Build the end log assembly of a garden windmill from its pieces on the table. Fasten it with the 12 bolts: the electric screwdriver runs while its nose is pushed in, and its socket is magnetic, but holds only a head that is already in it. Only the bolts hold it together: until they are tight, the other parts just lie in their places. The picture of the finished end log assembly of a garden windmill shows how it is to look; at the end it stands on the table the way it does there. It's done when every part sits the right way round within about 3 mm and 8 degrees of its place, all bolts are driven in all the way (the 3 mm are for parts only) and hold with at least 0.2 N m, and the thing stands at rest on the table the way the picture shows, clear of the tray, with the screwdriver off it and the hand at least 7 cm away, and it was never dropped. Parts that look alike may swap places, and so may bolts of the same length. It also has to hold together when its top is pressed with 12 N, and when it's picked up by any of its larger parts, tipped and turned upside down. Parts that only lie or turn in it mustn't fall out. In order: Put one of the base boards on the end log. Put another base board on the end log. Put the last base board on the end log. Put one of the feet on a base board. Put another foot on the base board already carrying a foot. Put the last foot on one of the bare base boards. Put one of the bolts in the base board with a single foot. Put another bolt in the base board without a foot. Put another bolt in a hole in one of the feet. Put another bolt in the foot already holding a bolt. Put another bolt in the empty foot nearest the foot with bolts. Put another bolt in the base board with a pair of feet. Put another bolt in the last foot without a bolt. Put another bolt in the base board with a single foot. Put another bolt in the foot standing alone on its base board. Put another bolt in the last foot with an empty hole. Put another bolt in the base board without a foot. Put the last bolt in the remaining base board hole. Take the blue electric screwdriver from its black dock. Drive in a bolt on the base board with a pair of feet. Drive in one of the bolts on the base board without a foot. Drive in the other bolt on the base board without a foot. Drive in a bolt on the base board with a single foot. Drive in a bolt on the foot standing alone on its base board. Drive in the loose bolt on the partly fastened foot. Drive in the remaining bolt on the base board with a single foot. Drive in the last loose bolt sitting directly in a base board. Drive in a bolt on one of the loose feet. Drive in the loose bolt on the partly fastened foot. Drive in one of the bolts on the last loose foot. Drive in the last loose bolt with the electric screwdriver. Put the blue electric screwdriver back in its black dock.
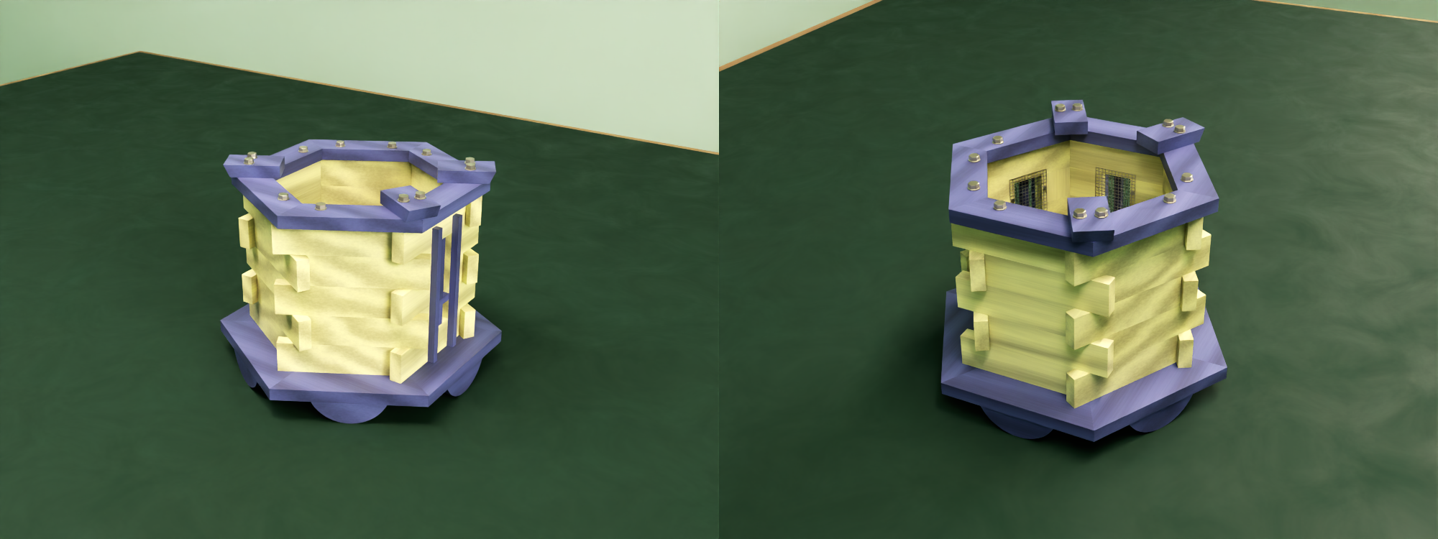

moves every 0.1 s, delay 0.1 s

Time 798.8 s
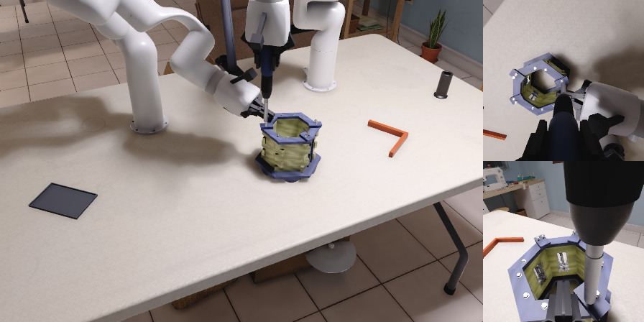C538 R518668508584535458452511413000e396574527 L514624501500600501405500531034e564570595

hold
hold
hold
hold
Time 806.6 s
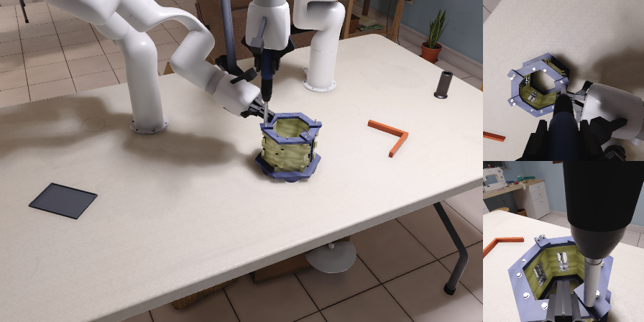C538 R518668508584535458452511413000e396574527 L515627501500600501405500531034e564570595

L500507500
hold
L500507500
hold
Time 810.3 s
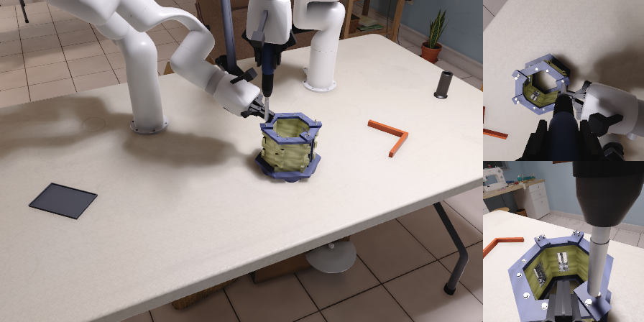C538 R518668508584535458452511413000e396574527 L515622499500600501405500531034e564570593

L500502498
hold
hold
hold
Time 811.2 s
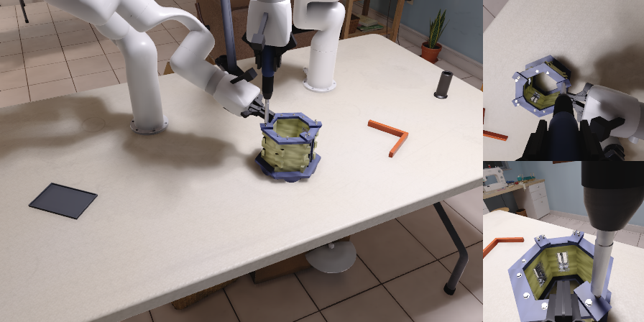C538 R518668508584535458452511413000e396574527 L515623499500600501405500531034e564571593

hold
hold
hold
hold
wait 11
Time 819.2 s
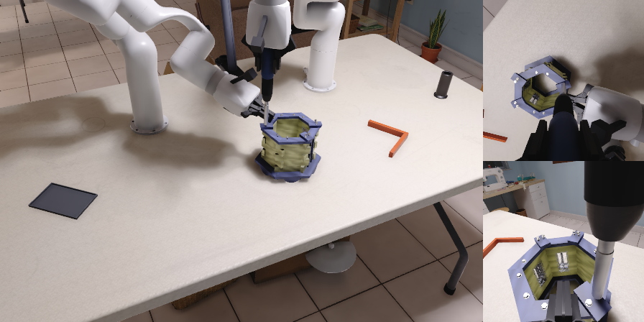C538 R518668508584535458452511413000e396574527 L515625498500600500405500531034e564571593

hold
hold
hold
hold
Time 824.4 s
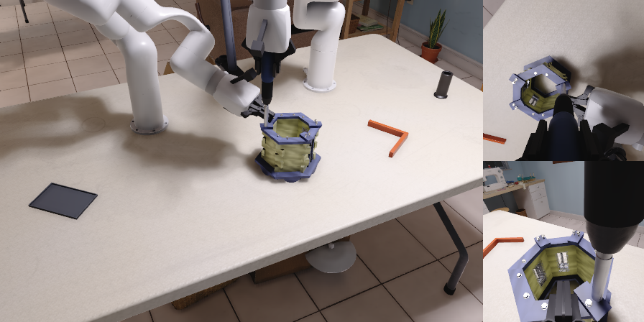C538 R518668508584535458452511413000e396574527 L515627498500600500405500531034e564571593

hold
hold
hold
hold
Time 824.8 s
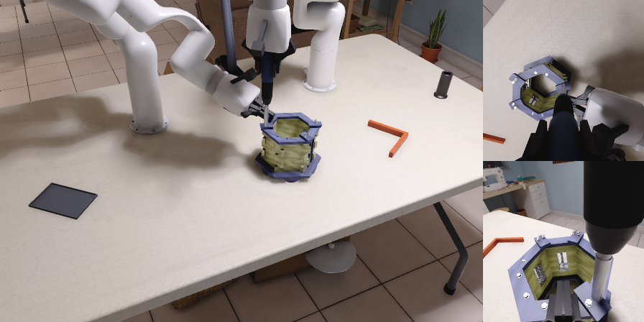C538 R518668508584535458452511413000e396574527 L515627498500600500405500530034e564570593

hold
hold
hold
L500507500
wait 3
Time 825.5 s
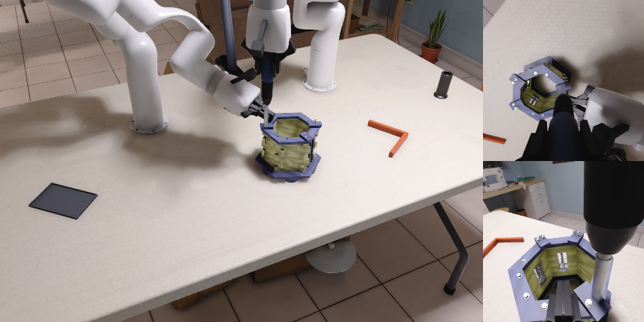C538 R518668508584535458452511413000e396574527 L515627498500600500405500531034e564571593

hold
hold
L500505500
L500499500
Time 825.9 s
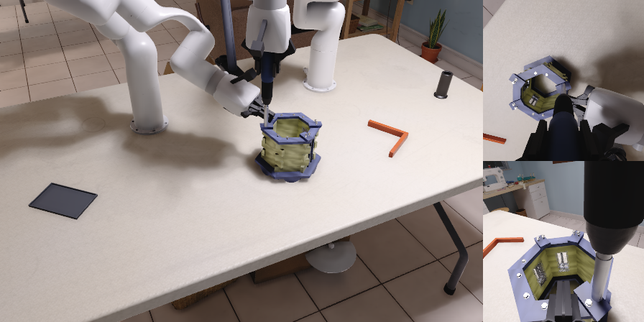C538 R518668508584535458452511413000e396574527 L515627498500600500405500531034e564571593

L501492500
L501487500
L503484498
L508486490
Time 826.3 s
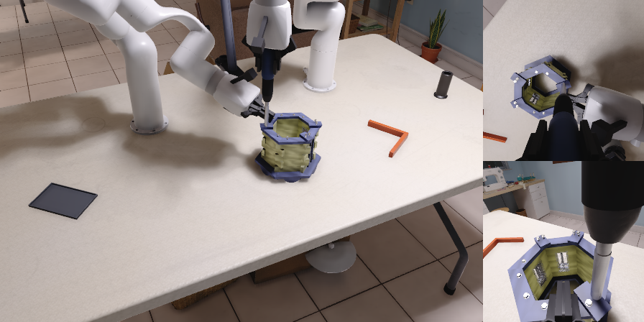C538 R518668508584535458452511413000e396574527 L515624498500600501405500531034e564571593

L513495483
L519499478
L517500479
L511505486
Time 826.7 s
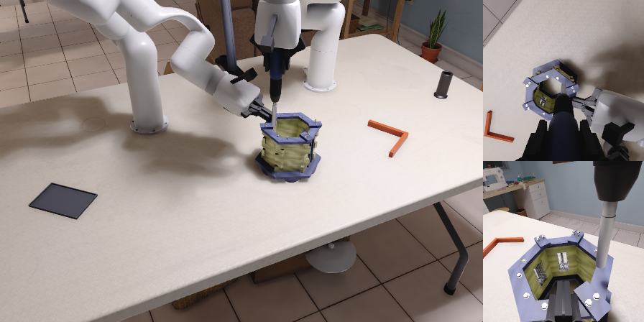C538 R518668508584535458452511413000e396574527 L521622492500600501405500531034e564573588

L504508494
L500506499
L500503499
L500501500
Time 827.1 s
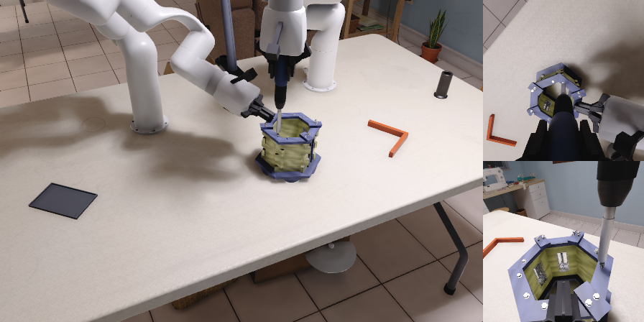C538 R518668508584535458452511413000e396574527 L523625489500600501405500531034e565574586

hold
hold
hold
hold
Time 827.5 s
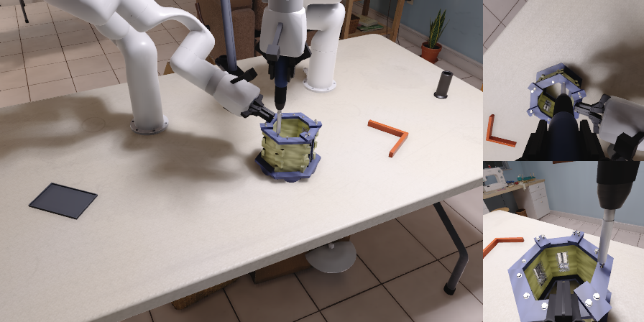C538 R518668508584535458452511413000e396574527 L523625489500600501405500531034e565574586

hold
hold
hold
hold
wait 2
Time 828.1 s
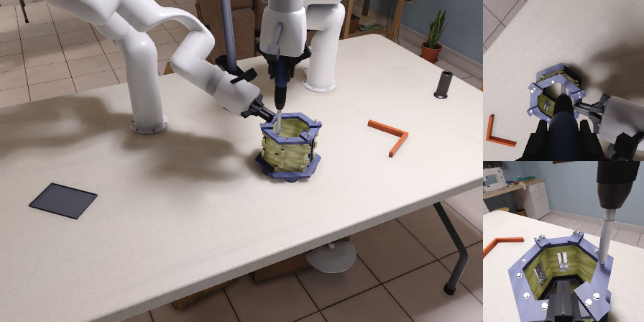C538 R518668508584535458452511413000e396574527 L523625489500600501405500531034e565574586

hold
hold
hold
hold
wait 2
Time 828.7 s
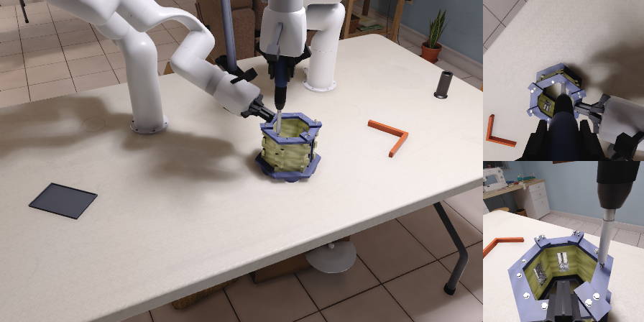C538 R518668508584535458452511413000e396574527 L523625489500600501405500531034e565574586

hold
hold
hold
hold
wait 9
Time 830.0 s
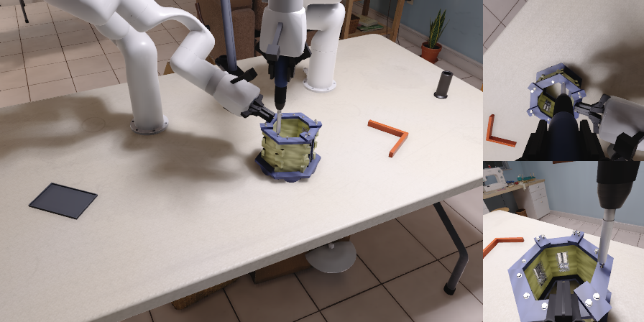C538 R518668508584535458452511413000e396574527 L523625489500600501405500531034e565574586

hold
hold
hold
hold
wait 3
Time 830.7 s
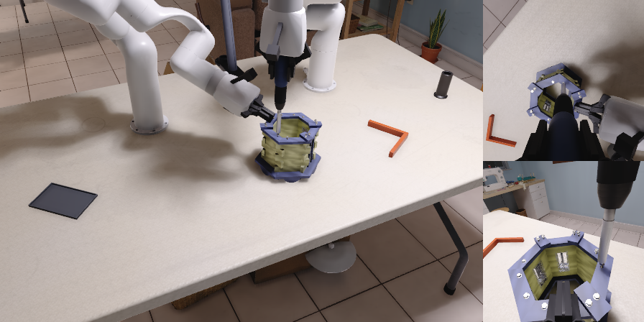C538 R518668508584535458452511413000e396574527 L523625489500600501405500531034e565574586

hold
hold
hold
hold
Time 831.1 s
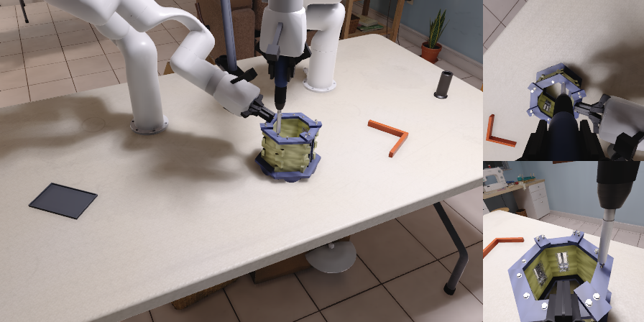C538 R518668508584535458452511413000e396574527 L523625489500600501405500531034e565574586

hold
L499500500
hold
L499501500
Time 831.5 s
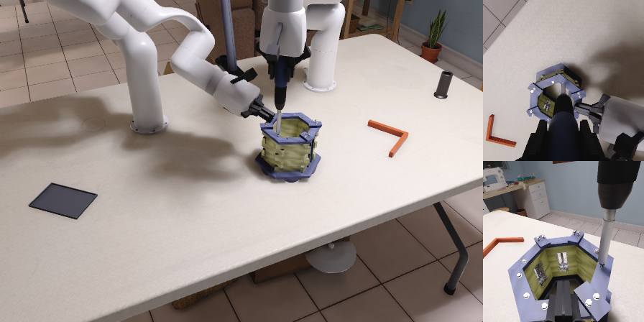C538 R518668508584535458452511413000e396574527 L522625489500600501405500531034e565574586

hold
L500501499
L500501499
L500501500
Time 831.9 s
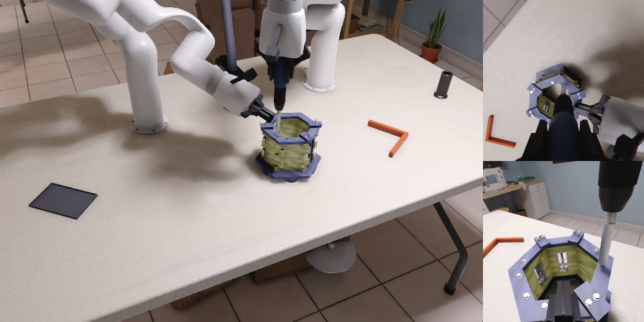C538 R518668508584535458452511413000e396574527 L522626489500600501405500531034e565574586

L500501500
hold
L500501500
hold
hold
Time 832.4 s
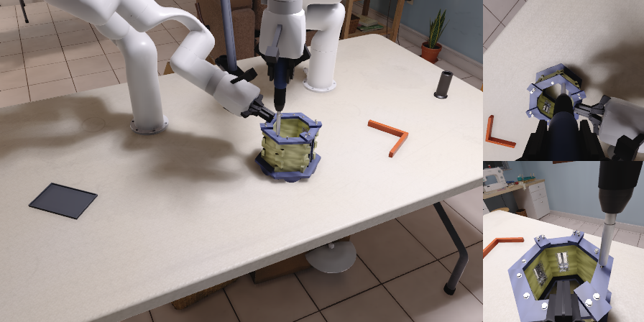C538 R518668508584535458452511413000e396574527 L522626489500600501405500531034e565574586

hold
hold
hold
hold
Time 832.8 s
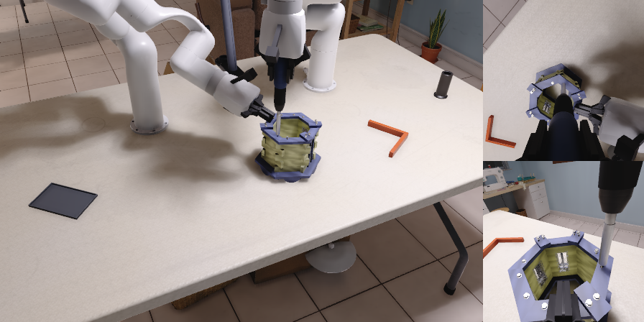C538 R518668508584535458452511413000e396574527 L522626489500600501405500531034e565574586

hold
L500500500
hold
hold
hold
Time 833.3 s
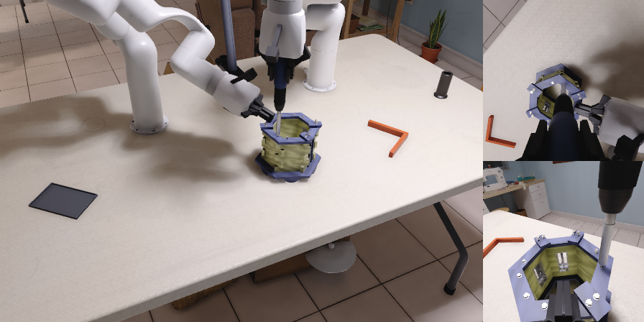C538 R518668508584535458452511413000e396574527 L522626489500600501405500531034e565574586

hold
L500499500
hold
L500500500
hold
L500499500
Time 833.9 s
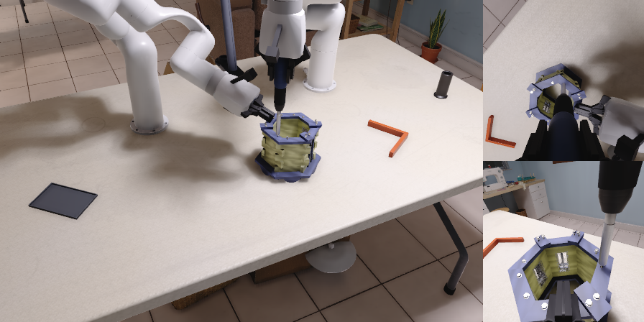C538 R518668508584535458452511413000e396574527 L522626489500600501405500531034e565574586

hold
L500500500
hold
hold
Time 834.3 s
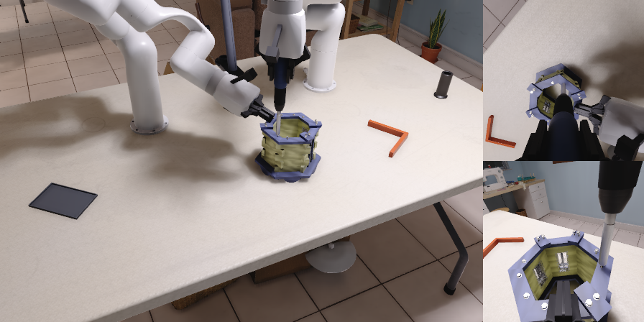C538 R518668508584535458452511413000e396574527 L522626489500600501405500531034e565574586

hold
hold
hold
hold
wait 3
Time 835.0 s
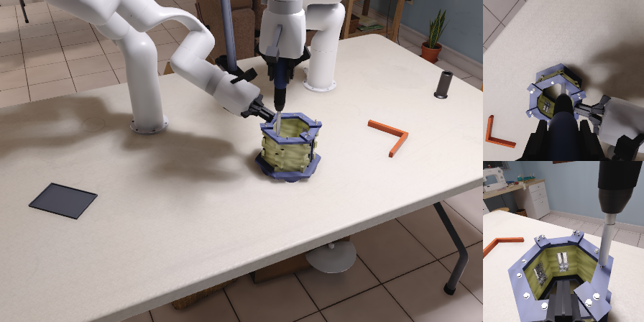C538 R518668508584535458452511413000e396574527 L522626489500600501405500531034e565574586

hold
hold
hold
hold
hold
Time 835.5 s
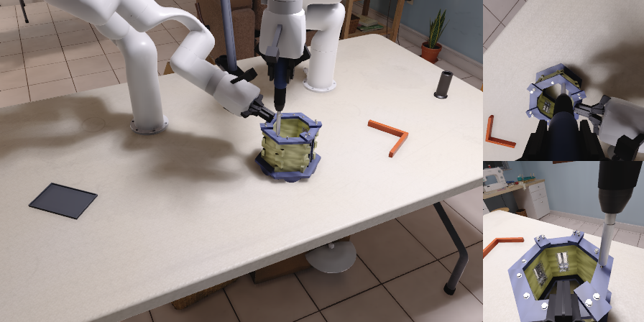C538 R518668508584535458452511413000e396574527 L522626489500600501405500531034e565574586

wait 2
L500500501
L501500501
L501500501
L501500501
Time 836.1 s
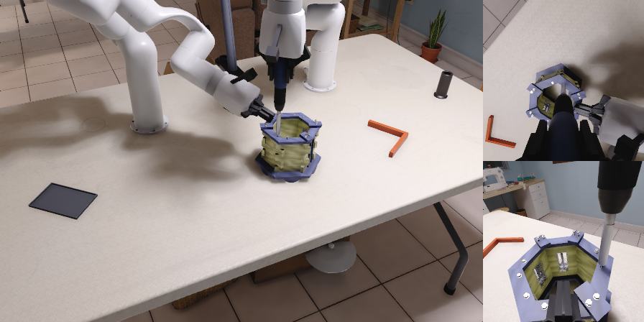C538 R518668508584535458452511413000e396574527 L522626489500600500405500531034e565574586

hold
hold
L499500499
hold
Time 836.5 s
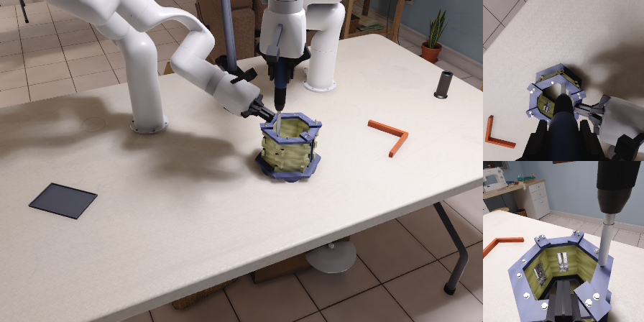C538 R518668508584535458452511413000e396574527 L522626489500600500405500531034e565574587

hold
hold
hold
hold
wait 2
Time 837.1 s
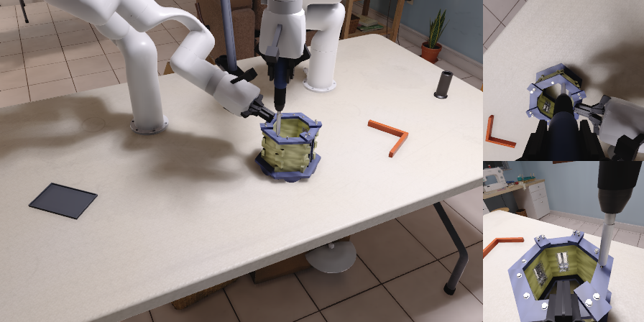C538 R518668508584535458452511413000e396574527 L522626489500600500405500531034e565574586

hold
hold
hold
hold
hold
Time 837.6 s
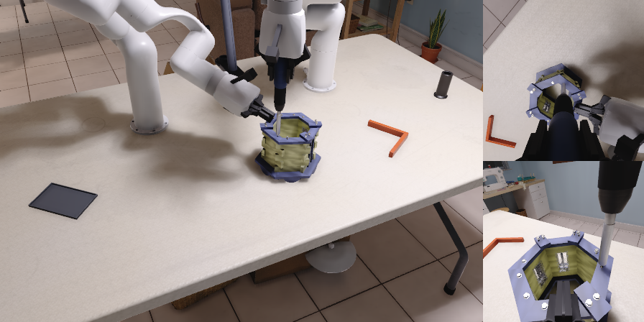C538 R518668508584535458452511413000e396574527 L522626489500600500405500531034e565574586

hold
hold
hold
hold
hold
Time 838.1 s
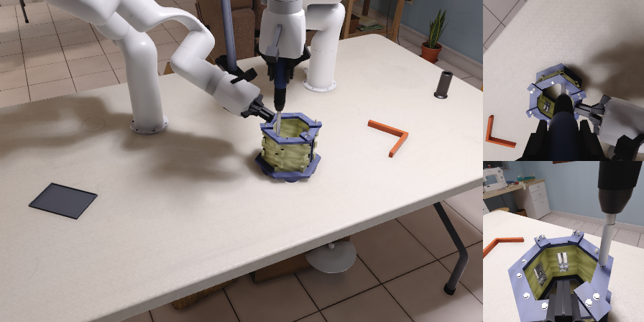C538 R518668508584535458452511413000e396574527 L522626489500600500405500531034e565574586

hold
hold
hold
hold
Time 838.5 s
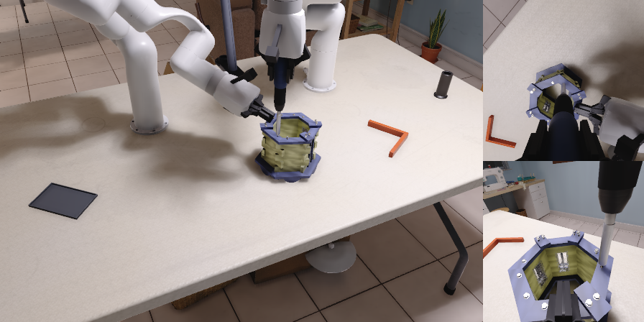C538 R518668508584535458452511413000e396574527 L522626489500600500405500531034e565574586

hold
hold
hold
hold
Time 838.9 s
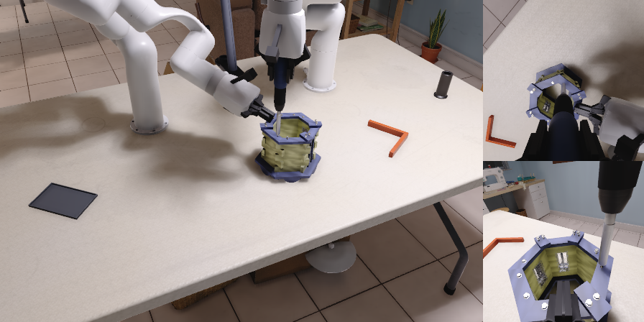C538 R518668508584535458452511413000e396574527 L522626489500600500405500531034e565574586

hold
hold
hold
hold
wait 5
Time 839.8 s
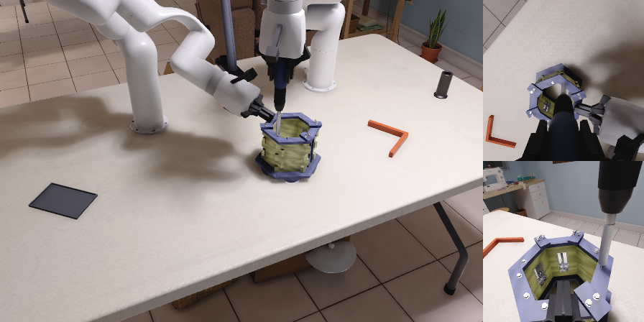C538 R518668508584535458452511413000e396574527 L522626489500600500405500531034e565574586

hold
L499500500
L499500499
L498500499
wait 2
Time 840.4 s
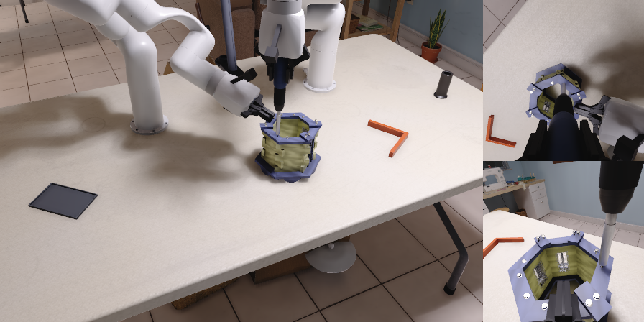C538 R518668508584535458452511413000e396574527 L522626489501600501405500531034e564574585

hold
L500499500
L501499501
hold
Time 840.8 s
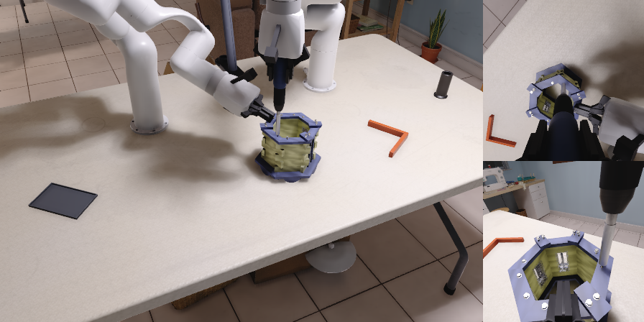C538 R518668508584535458452511413000e396574527 L522626489501600501405500531034e564574585

hold
hold
hold
hold
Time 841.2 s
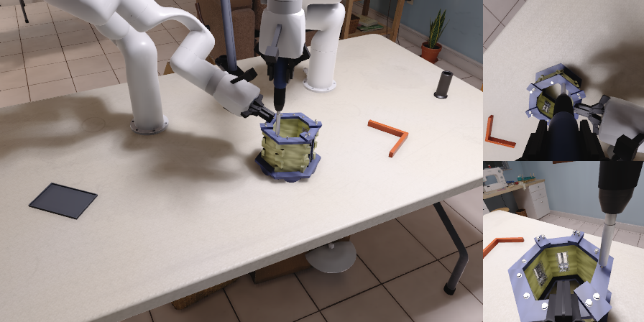C538 R518668508584535458452511413000e396574527 L522626489500600501405500531034e565574586

hold
hold
L500500500
hold
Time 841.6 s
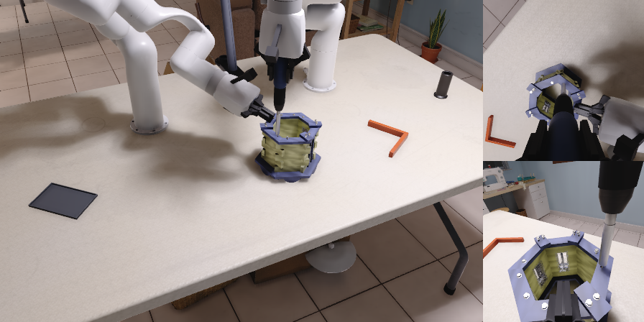C538 R518668508584535458452511413000e396574527 L522626489500600501405500531034e564574586

hold
hold
hold
hold
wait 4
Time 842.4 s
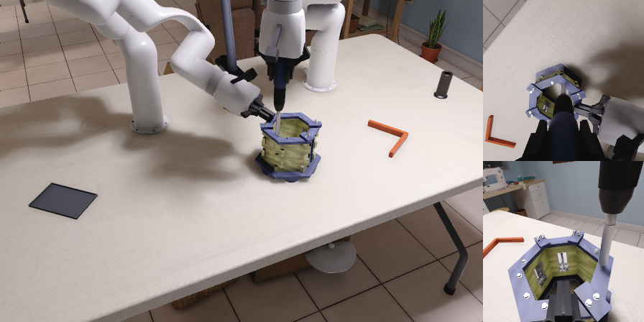C538 R518668508584535458452511413000e396574527 L522626489500600501405500531034e564574586

hold
hold
hold
hold
hold
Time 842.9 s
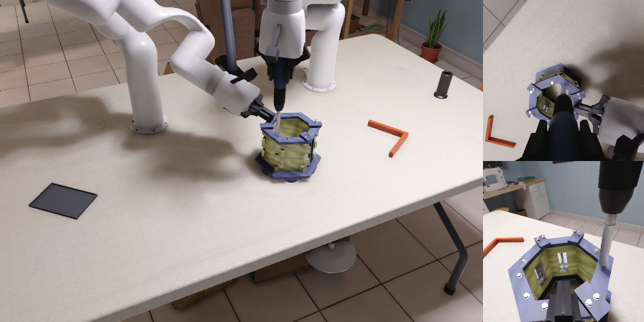C538 R518668508584535458452511413000e396574527 L522626489500600501405500531034e564574586

hold
hold
hold
hold
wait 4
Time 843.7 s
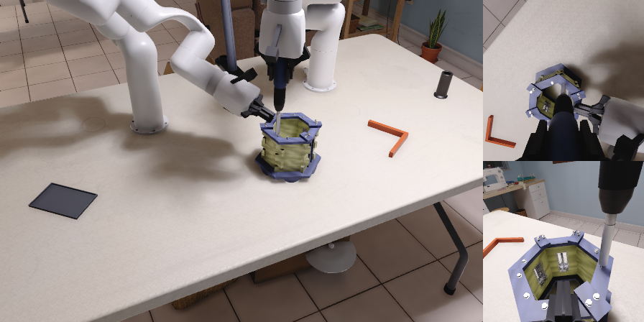C538 R518668508584535458452511413000e396574527 L522626489500600501405500531034e564574586

hold
hold
hold
hold
hold
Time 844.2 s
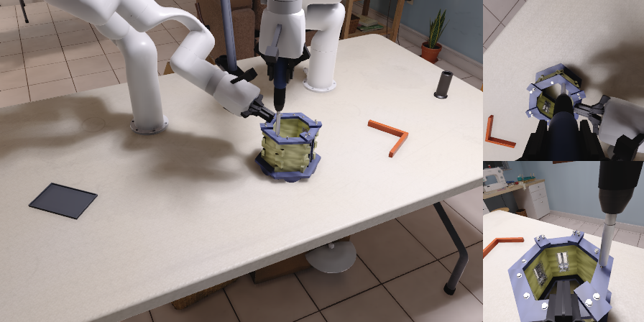C538 R518668508584535458452511413000e396574527 L522626489500600501405500531034e564574586

hold
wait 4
L500502500
L501504500
L501505500
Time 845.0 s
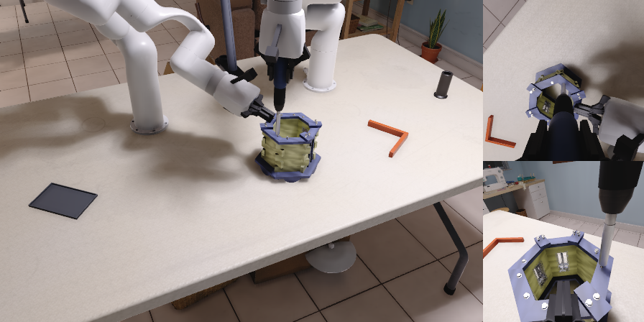C538 R518668508584535458452511413000e396574527 L522626489500600501405500531034e564574586

L501506500
hold
L500506500
L500506500
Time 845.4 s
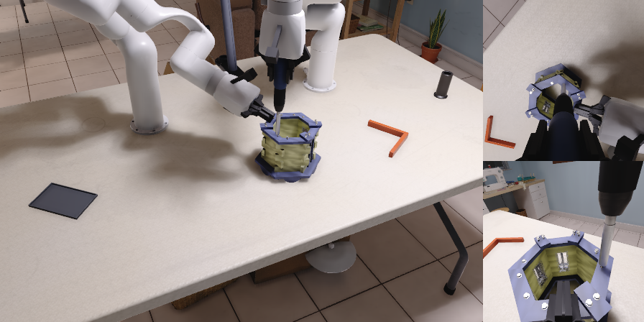C538 R518668508584535458452511413000e396574527 L522627489500600501405500531034e565574586

L500506500
L500506500
hold
hold
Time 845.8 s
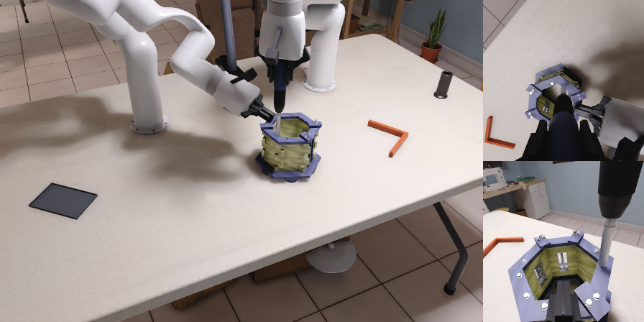C538 R518668508584535458452511413000e396574527 L522627489500600501405500531034e565574586

hold
hold
hold
hold
